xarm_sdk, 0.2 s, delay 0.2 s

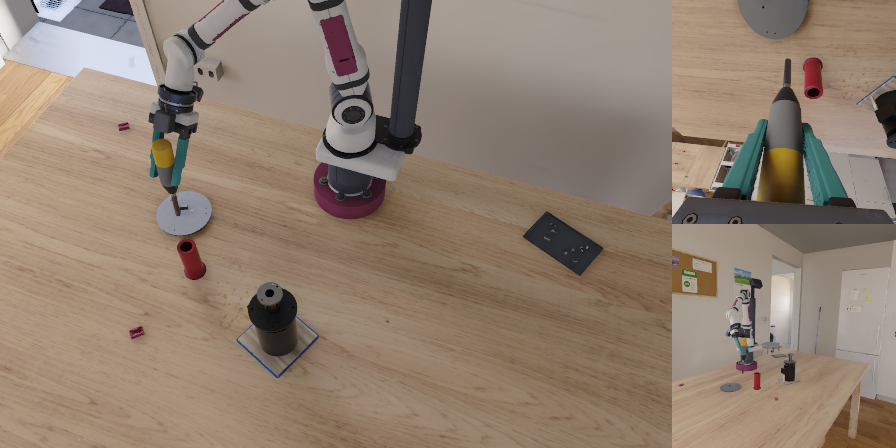R 260 -290 232, 53 -8 -84, 6 100 -6, 37. Camera 844 283 1118, -54 -20 -82, -34 94 -1
arm.set_servo_cartesian([260.1, -290.3, 232.1, -176.1, 32.5, 178.7])
arm.set_gripper_position(398)

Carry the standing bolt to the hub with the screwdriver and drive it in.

arm.set_servo_cartesian([207.5, -318.9, 182.5, -179.0, 30.2, 167.8])
arm.set_gripper_position(0)
